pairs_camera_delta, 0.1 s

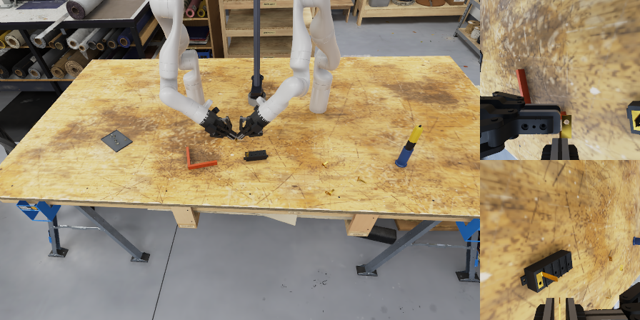R -39 -111 1257, 78 48 41, 62 -50 -60, 10. L 8 -108 1228, -63 51 59, 77 48 41, 0. Camera 965, -5 -69 -73

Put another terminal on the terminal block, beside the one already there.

R: position x=-19 y=-9 z=-8 rotation rx=-2.5 ry=-3.2 rz=-0.2 | L: position x=+0 y=+0 z=+0 rotation rx=-1.4 ry=+1.4 rz=+0.9
